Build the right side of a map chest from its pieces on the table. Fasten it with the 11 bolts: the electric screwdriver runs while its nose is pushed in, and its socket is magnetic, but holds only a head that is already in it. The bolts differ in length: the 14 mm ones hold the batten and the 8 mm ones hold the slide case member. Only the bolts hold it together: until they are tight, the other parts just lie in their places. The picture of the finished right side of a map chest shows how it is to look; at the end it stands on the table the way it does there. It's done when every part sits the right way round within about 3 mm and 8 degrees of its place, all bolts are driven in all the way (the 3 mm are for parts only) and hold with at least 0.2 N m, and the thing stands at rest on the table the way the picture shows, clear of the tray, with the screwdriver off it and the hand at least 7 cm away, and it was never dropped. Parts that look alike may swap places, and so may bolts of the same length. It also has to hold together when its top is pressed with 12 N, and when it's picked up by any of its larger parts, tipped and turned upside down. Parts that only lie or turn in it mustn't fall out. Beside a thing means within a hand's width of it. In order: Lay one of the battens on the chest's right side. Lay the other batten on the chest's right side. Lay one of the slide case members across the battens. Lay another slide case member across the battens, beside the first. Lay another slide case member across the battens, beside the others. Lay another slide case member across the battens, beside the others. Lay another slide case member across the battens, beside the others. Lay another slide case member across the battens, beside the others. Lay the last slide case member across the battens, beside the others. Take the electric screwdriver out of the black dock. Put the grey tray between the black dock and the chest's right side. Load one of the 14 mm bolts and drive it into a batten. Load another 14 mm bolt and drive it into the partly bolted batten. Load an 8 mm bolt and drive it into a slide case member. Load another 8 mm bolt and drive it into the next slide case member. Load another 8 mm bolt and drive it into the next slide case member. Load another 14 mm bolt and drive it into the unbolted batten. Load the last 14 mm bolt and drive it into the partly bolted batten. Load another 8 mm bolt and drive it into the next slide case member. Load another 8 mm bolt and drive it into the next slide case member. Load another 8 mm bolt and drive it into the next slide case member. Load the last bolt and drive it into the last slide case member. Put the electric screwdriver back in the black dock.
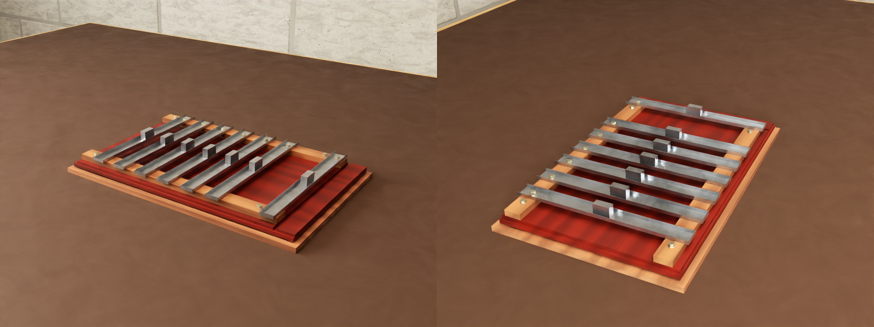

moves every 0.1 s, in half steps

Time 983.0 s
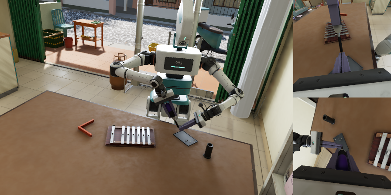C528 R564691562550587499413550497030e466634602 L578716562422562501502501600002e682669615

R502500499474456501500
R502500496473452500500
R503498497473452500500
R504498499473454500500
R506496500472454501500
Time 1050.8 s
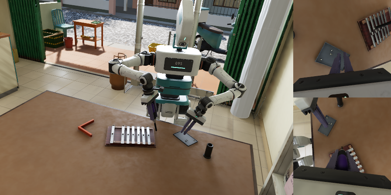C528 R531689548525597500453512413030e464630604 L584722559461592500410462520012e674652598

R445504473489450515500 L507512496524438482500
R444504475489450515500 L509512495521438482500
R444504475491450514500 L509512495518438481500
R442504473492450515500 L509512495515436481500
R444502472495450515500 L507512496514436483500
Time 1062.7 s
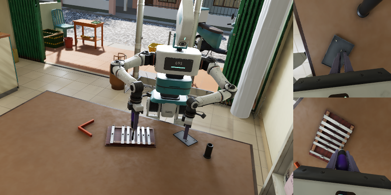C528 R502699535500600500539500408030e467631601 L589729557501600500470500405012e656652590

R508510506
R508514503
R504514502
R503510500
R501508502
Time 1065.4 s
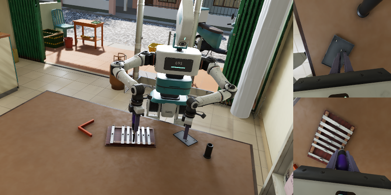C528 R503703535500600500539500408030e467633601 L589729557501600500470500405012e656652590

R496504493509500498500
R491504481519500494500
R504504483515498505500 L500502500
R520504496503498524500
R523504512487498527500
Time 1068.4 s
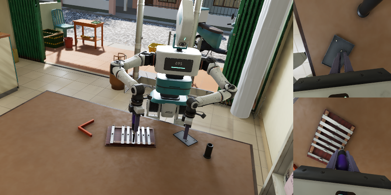C528 R503703536499600499539499408030e467631601 L589729557501600500470500405012e656652590

R501514504
hold
R500510503
hold
hold
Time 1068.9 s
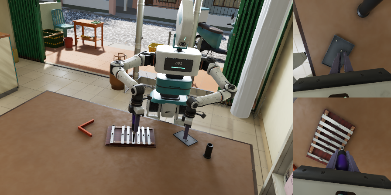C528 R503704536500600498539498408030e466632601 L589729557500600500470500405012e656652590

R501510502
hold
hold
R500510503
hold
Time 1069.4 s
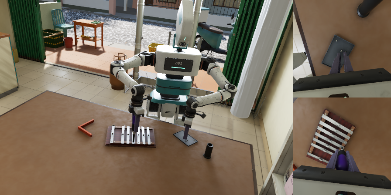C528 R503704536499600498539499408030e467632601 L589729557500600500470500405012e656652590

hold
hold
hold
hold
R500510503
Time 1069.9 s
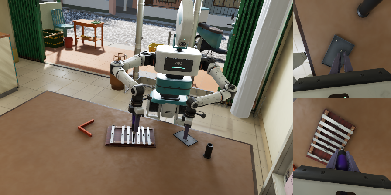C528 R503704536499600498539499408030e467632601 L589729557500600500470500405012e656652590

hold
hold
R500510503
hold
hold
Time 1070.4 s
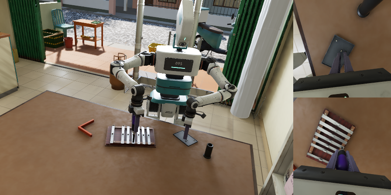C528 R503705536500600498539499408030e466632601 L589729557500600500470500405012e656652590

hold
R501504502
R500496500
hold
hold
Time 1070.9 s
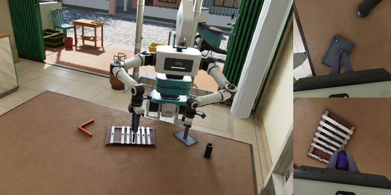C528 R503704536500600499539499408030e467632601 L589729557501600500470500405012e656652590

hold
hold
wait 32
R498504501
R500508503
R500512503
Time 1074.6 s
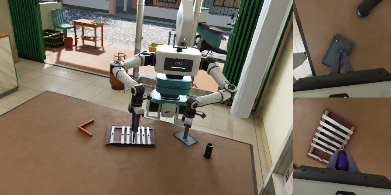C528 R503704536500600498539499408030e467632601 L589729557501600500470500405012e656652590

R500516503
hold
hold
hold
hold
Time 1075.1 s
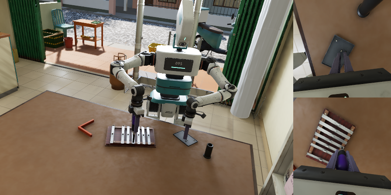C528 R503705536499600498539499408030e467632601 L589729557500600500470500405012e656652590

R500512503
hold
hold
hold
hold
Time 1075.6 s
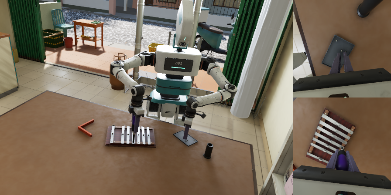C528 R503705536499600498540499408030e467632601 L589729557500600500470500405012e656652590

hold
hold
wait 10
R500506503
R502498499
R502496499
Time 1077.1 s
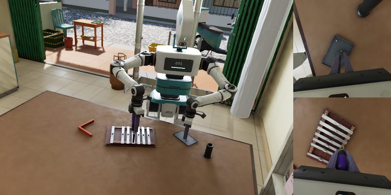C528 R503704536499600499539499408030e467632601 L589729557501600500470500405012e656652590

R502498499
R498500507492500499500e478492517
R499500520476500497500
R498502528466500498500
R498504528465500496500
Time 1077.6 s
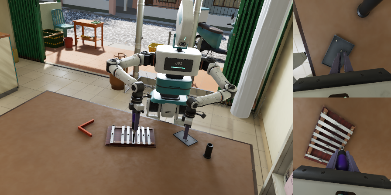C528 R503704539500598483539484410030e457631609 L589729557500600500470500405012e656652590

R497504527468500496500
R498504525469500498500
R501498520477500498500
R501490510
R501480504
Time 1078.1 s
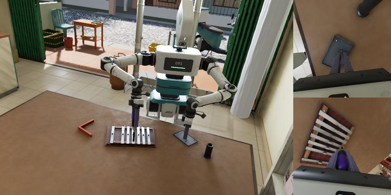C528 R503705545502592460539463416030e447633622 L589729557500600500470500405012e656652590

R500472503
R498462504
R500458503
R502466499
hold
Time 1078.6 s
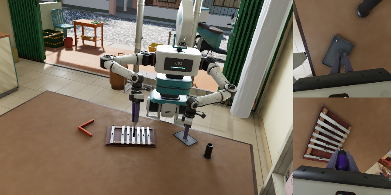C528 R503696546502592460539463416030e447630623 L589729557501600500470500405012e656652590

R500496500
hold
hold
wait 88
L507500499
L516502497
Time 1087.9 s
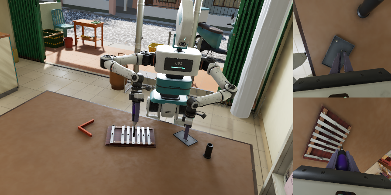C528 R503696546502592461539463416030e447630623 L590730557501600500470500405012e656652590

L522504494
L526504493
L523506493
L516510494
L510514496
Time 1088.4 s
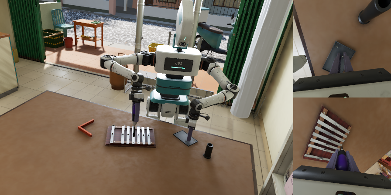C528 R503696546502592460539463416030e447630623 L596732555500600500470500405012e660652591

L504514499
L500508500
hold
hold
L500500500500500500497
hold
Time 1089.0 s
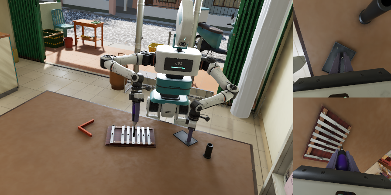C528 R503696546502592461539463416030e447630623 L596733555501600500470500405012e660653591

L500500500500500500508
L500500500500500500497
hold
L500500500500500500497
hold
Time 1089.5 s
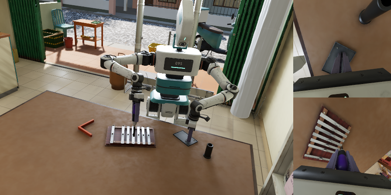C528 R503696546502592461539463416030e447630623 L596733555501600500470501405006e660653591

L500500500
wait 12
L500498500
L501496504
L502498514
L501500520
L502502514
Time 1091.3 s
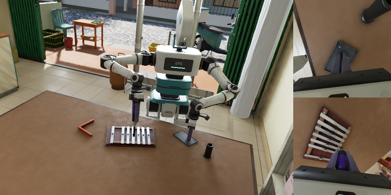C528 R503696546502592460539463416030e447630623 L596733558500600500470500405006e661653592

L501502504500500500507
hold
hold
hold
L500498500
L500492500
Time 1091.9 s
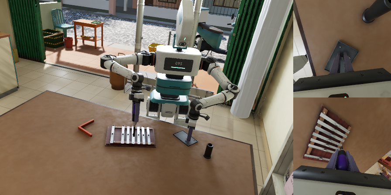C528 R503696546502592461539463416030e447630623 L596733558501600500470500405013e662653592

L498486501
L500484500
L500484500
hold
hold
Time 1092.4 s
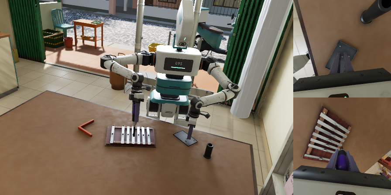C528 R503696546502592460539463416030e447630623 L596729558501600500470500405013e662652592

hold
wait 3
L497500503500504500497
L488500508500518500496
L481500514500534500508
L476498515500542500500
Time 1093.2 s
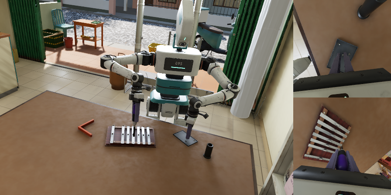C528 R503696546502592461539463416030e447630623 L594730560501600500457501410013e661652591

L476498515500542500500
L481498514500536500500
L487498509500526500500
L493498504
L498500501
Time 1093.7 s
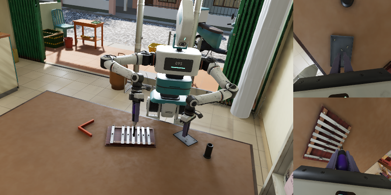C528 R503696546502592461539463416030e447630623 L589729562501600500434501425011e658651590

L500500500500500500500
hold
hold
L500500500500500500503
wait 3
L500500500500500500497
hold
hold
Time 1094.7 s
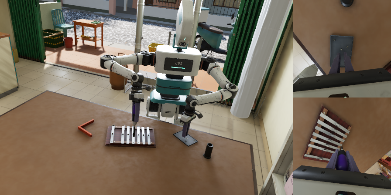C528 R503696546502592461539463416030e447630623 L589729562501600500434501425014e658651590

L501500502500500500508
L501500502500500500497
L500500500
hold
hold
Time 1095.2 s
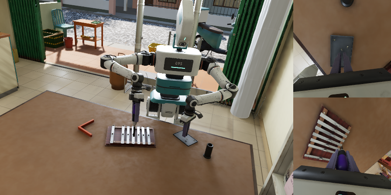C528 R503696546502592461539463416030e447630623 L589729562501600500434501425009e658651590

hold
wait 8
L503502497500490500500
L508506493500476500500e504498502
L508510493500476500500
L505514493500486500500
